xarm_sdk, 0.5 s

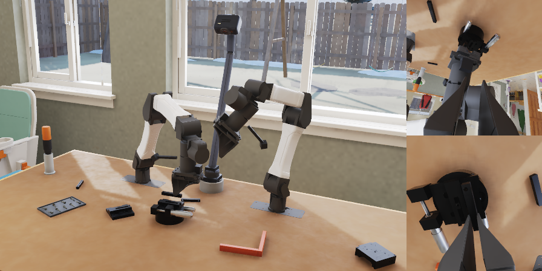R 286 -16 95, 1 -1 -100, -99 -13 -1, 10. L 259 147 258, 25 -61 -76, 92 39 -1, 24. Camera 1555 667 728, -87 -40 -28, -42 91 2
right.set_servo_cartesian([286.0, -16.0, 95.1, -179.7, -0.5, -82.3])
right.set_gripper_position(115)
left.set_servo_cartesian([258.7, 147.4, 258.1, -179.1, 40.9, 113.6])
left.set_gripper_position(276)

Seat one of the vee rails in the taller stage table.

right.set_servo_cartesian([287.8, -16.4, 87.3, -179.8, -0.3, -82.6])
right.set_gripper_position(2)
left.set_servo_cartesian([258.8, 147.4, 258.1, -179.0, 40.9, 113.8])
